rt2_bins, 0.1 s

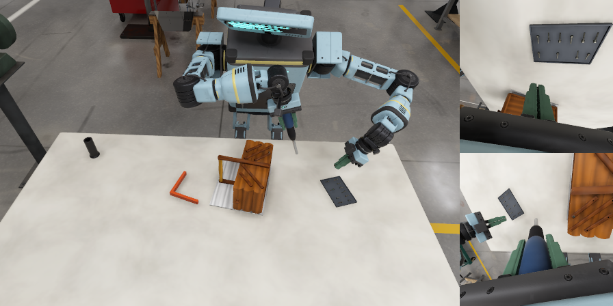R 403 80 1083, 0 32 -95, 0 -95 -32, 34. L 414 308 882, 0 -53 -85, 100 4 -2, 2. Base. Camera 1283 -98 1823, -70 -4 -71, -5 100 0

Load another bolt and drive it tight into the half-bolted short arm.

0 129 135 123 142 128 128 254 127 126 133 124 127 126 255 128 128 128
